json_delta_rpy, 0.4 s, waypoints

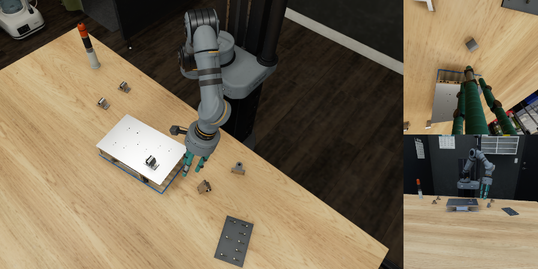R 500 254 103, 24 -14 -96, 34 94 -5, 43. Base. Camera 863 641 1080, -42 -38 -83, -67 74 0

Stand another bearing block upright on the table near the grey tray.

{"arm": {"position": {"x": -45.0, "y": 79.8, "z": -39.6}, "rotation": {"roll": -12.4, "pitch": -3.5, "yaw": 20.0}}, "base": {"forward": 0.0, "left": 0.2, "turn_left": 0.0}}
